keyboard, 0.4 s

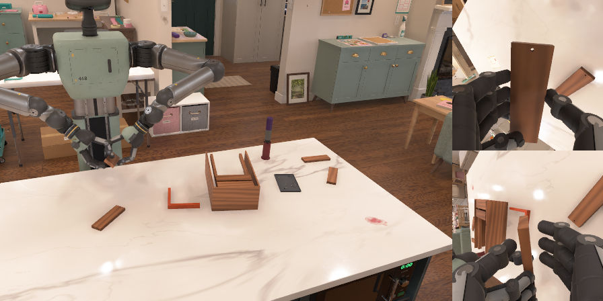R -420 748 1319, 76 64 -10, -64 72 -27, 27, tips 0 -23 145, 23 22 147, 0 21 147, -23 22 146. L -406 767 1377, -64 71 -30, 76 64 -11, 39, tips 0 29 145, 23 -28 146, 0 -28 146, -23 -28 146. Base. Camera 1729, 2 46 89, 100 -5 0

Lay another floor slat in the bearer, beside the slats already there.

R> a10 r10 w1 z8 thumb 0 -5 0 index 0 4 1 middle 0 5 1 ring 0 6 0 L> x15
